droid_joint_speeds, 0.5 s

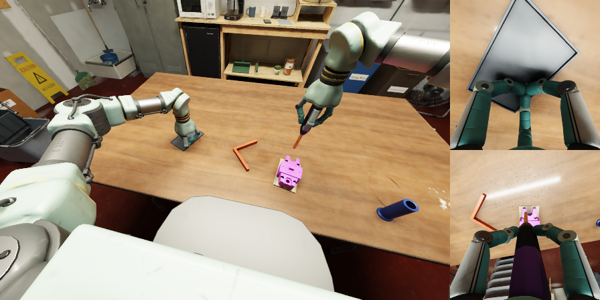R joints 109 31 -102 88 -109 108 -26, 543 -171 223, -1 0 -100, -70 -72 0, 26, tips 0 -19 145, 20 11 145, -17 10 145. L joints 81 43 -97 81 -122 90 -34, 555 301 1, 0 0 -100, 69 -72 0, 0, tips 0 9 131, 7 -4 131, -7 -4 130. Torso joints 296. Base. Camera 101 17 565, 61 14 -78, 22 -98 0

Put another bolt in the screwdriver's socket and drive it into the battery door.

[0.00, 0.00, 0.00, 0.00, 0.00, 0.00, 0.00, 0.92, 0.000, 0.000, 0.000, 0.000, 0.000, 0.000, 0.000, 0.000, 0.000, 0.02, 0.01, 0.00, 0.01, 0.00, 0.01, -0.01, 1.00, 0.000, -0.003, 0.001, -0.002, 0.001, 0.000, 0.000, 0.000, 0.000, 0.000, 0.000, 0.000, 0.000]
